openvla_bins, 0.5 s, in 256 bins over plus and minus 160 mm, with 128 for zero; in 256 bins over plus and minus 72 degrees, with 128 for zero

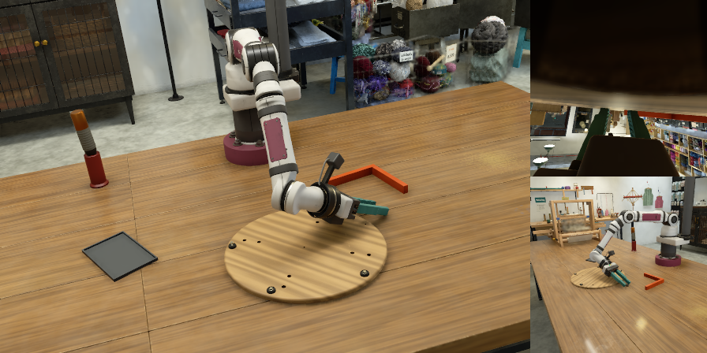R 231 65 1205, 77 12 62, -56 -31 76, 26. Camera 634, -10 -89 -45

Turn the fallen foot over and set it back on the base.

129 131 131 128 128 128 84
